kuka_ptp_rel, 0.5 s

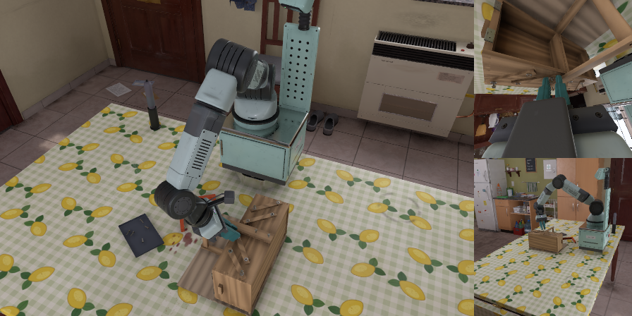R joints -14 51 -16 91 39 74 23, 442 89 942, -43 41 -80, -71 -70 2, 13. Camera 1009 379 1735, -69 -33 -64, -42 91 -2

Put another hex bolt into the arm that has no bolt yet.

PTP_REL {A1 -1.84, A2 1.30, A3 -5.91, A4 -0.48, A5 -2.76, A6 -0.35, A7 10.49}
